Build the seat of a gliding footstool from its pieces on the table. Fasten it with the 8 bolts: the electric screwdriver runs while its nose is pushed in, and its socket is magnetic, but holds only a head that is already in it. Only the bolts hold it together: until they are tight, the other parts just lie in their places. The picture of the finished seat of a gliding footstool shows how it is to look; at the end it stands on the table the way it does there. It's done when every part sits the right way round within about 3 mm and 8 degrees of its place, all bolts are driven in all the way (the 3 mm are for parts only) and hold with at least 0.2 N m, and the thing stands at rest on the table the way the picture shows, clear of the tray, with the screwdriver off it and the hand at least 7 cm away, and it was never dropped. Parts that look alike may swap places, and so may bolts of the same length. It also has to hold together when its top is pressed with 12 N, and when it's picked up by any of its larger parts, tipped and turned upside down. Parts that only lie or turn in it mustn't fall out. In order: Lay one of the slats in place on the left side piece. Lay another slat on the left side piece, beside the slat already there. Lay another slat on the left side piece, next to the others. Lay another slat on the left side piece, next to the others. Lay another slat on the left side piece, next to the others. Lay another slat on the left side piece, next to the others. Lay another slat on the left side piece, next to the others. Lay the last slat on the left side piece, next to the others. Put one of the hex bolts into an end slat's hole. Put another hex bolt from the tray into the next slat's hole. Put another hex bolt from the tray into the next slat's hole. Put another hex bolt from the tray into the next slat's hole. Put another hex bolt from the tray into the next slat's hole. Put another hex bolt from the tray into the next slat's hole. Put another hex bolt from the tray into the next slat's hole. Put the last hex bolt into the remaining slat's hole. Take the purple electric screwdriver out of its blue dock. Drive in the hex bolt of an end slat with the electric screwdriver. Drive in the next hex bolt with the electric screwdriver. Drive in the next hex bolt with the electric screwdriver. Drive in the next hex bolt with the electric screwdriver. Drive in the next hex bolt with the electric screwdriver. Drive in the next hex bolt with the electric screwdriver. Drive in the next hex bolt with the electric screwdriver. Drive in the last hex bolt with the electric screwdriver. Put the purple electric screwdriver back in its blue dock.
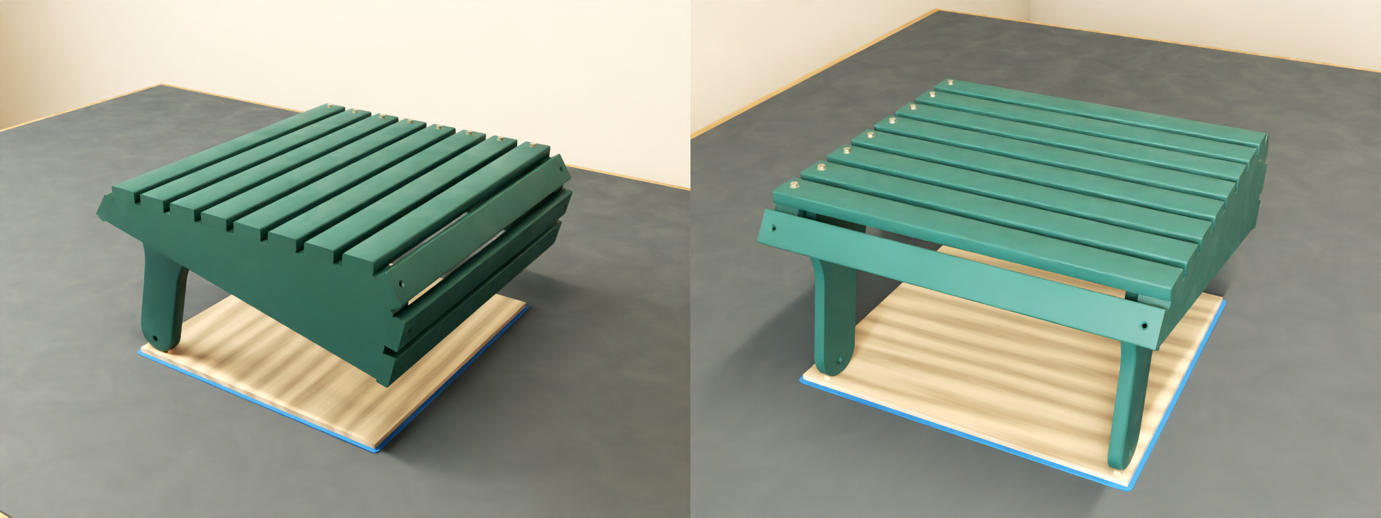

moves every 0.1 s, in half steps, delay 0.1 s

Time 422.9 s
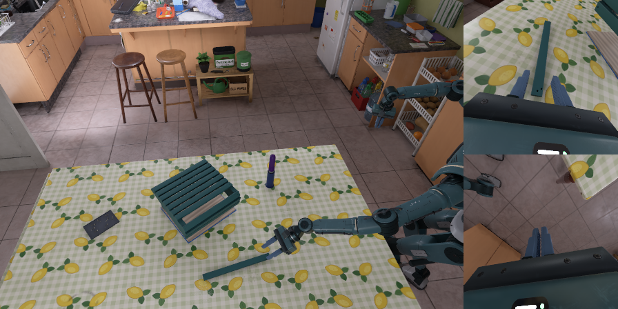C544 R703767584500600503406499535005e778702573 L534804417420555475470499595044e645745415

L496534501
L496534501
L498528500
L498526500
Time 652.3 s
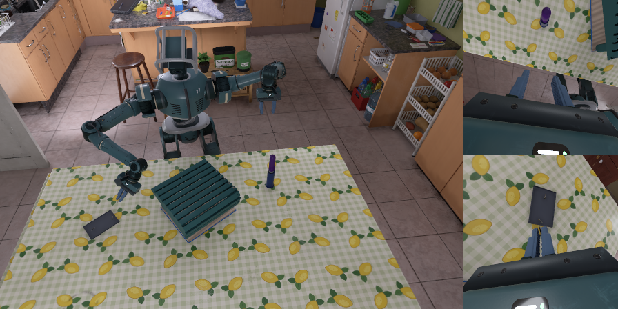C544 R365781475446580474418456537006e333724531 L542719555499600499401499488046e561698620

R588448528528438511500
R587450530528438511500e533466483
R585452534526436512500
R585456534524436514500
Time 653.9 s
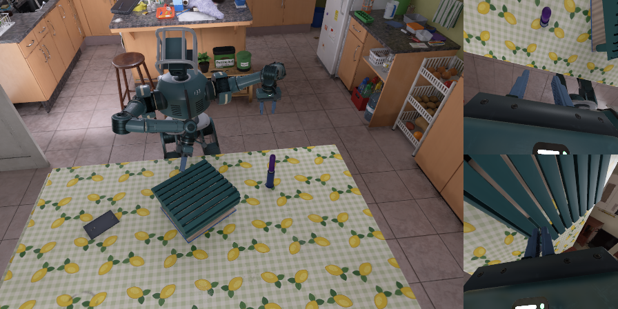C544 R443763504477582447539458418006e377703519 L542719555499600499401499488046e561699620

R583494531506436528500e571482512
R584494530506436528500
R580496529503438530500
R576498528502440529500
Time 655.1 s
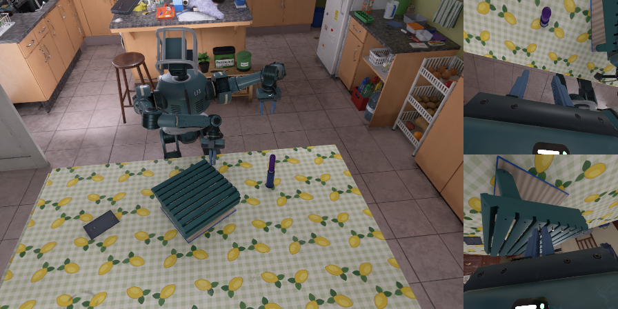C544 R475769518495578438599495485006e409703526 L542719555499600499401499488046e561699620

hold
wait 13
R500500498
R501504496498500500500
R499506496
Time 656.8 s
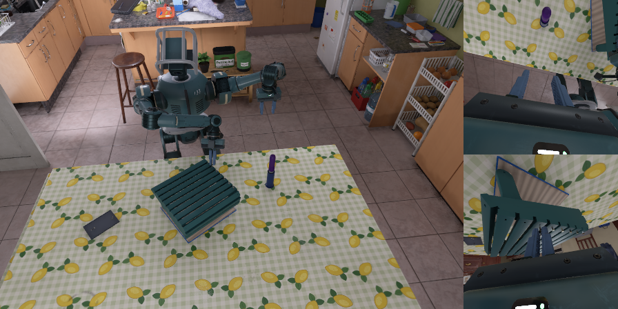C544 R475769518495578438599495485006e409703526 L542719555499600499401499488046e561699620

R500506498
R500506498
R500508500
R500510500
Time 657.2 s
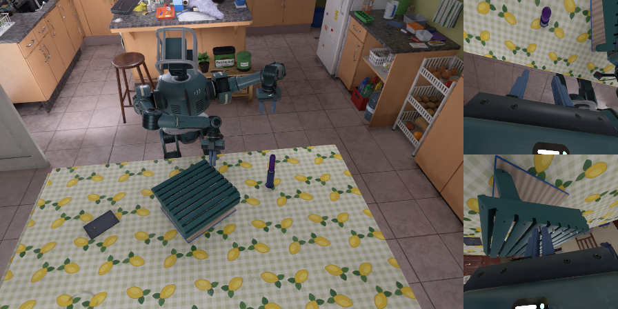C544 R475770517495578438599495485006e410704526 L542719555499600499401499488046e561699620

R500500500500500500500
hold
hold
hold
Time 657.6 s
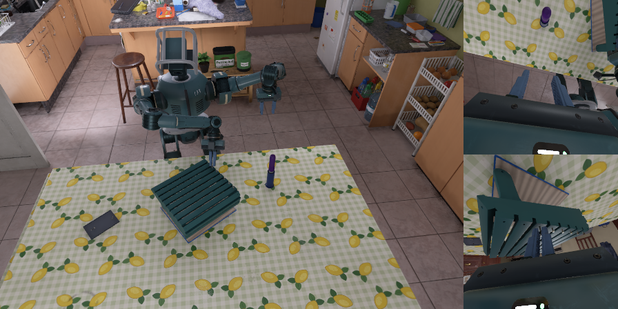C544 R475770517495578437599495485006e410703526 L542719555499600499401499488046e561699620

hold
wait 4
R500502502502500499500
R501504504502498499500
R499504504
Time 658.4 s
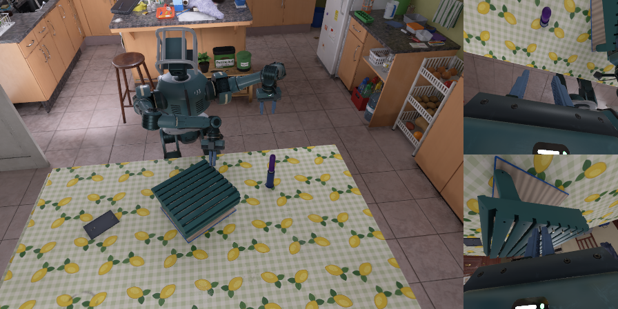C544 R475770518495578438599494485006e409704526 L542719555499600499401499488046e561699620

R498504501
R498504500
R499504498
hold
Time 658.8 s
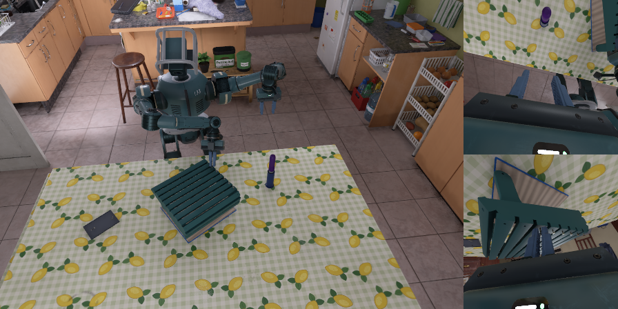C544 R475771518496578438599494486006e409704525 L542719555499600499401499488046e561699620

R500502498
R500504498
R502504500
hold
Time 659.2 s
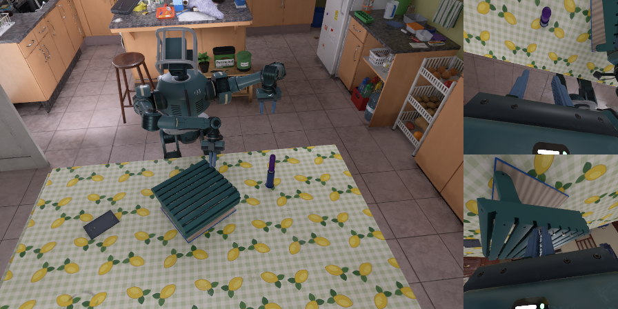C544 R475772518496579438599494486006e409704525 L542719555499600499401499488046e561699620

R501502502
R500504502
hold
R498506500
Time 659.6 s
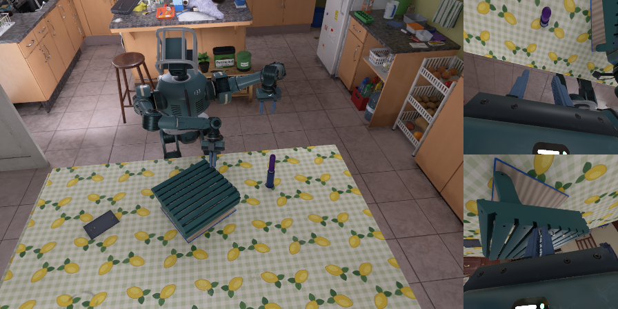C544 R475772518496578438599494486006e410705525 L542719555499600499401499488046e561699620

R498504500
hold
hold
hold
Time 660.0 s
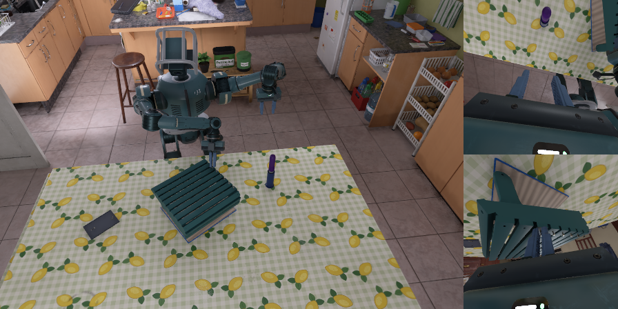C544 R475772518496578438599494486006e410705525 L542719555499600499401499488046e561699620

hold
hold
hold
hold
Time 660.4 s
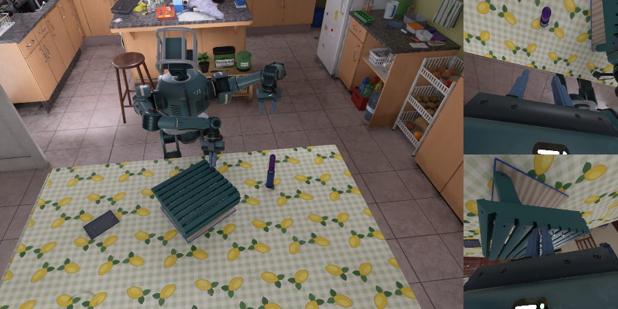C544 R475772518496578438599494486006e409705525 L542719555499600499401499488046e561699620

hold
hold
hold
hold
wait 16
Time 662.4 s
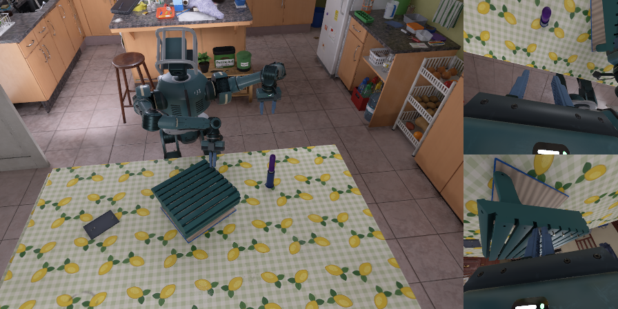C544 R475772518496578438599494486006e409705525 L542719555499600499401499488046e561699620

hold
hold
hold
hold
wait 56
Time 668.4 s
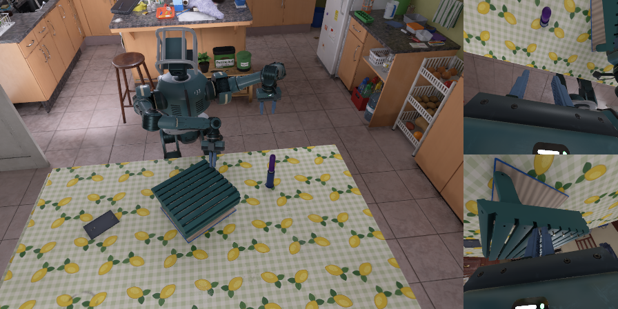C544 R475772518496578438599494486006e409705525 L542719555499600499401499488046e561699620

hold
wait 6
R500504500500500500514
R500504500500500500508
hold
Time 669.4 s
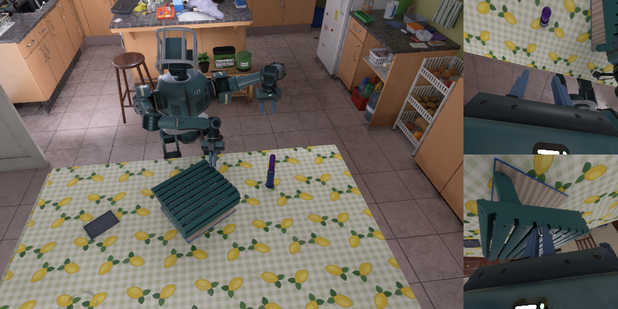C544 R476772518496578438599494486013e410705525 L542719555499600499401499488046e561699620

hold
R500498500
R499482506
R495466511500504498506
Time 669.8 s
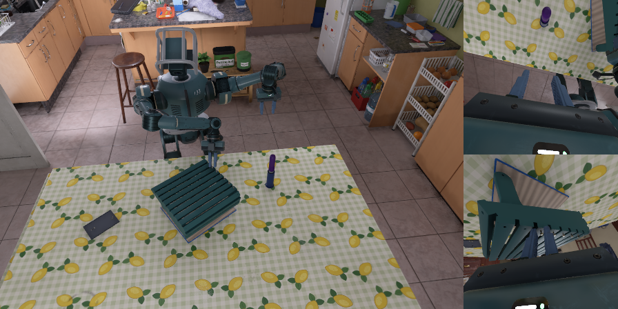C544 R475772518496578438599494486014e410705525 L542719555499600499401499488046e561699620

R475468502503516486500
R452478487504532472500
R431488472504544464500
R420494463503552460500
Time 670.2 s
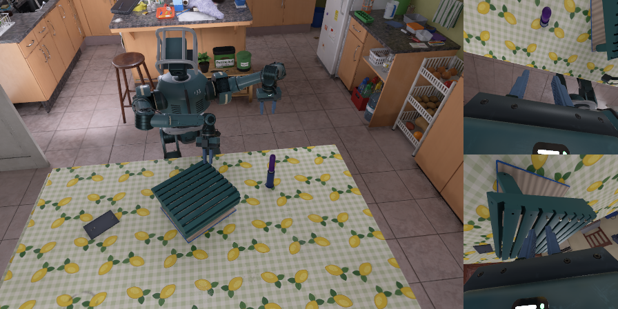C544 R468766517497580440593481469020e402702523 L542719555499600499401499488046e561699620

R415496460504556458500
R413496459504556458500
R415498460503556460500
R416498462503558462500
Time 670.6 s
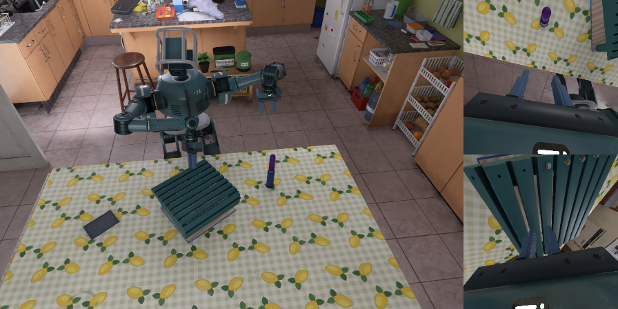C544 R450764507499582443562456435020e379704519 L542719555499600499401499488046e561699620

R415500460502560464500
R411504457500560465500
R409504457499560467500
R409502457499562467500
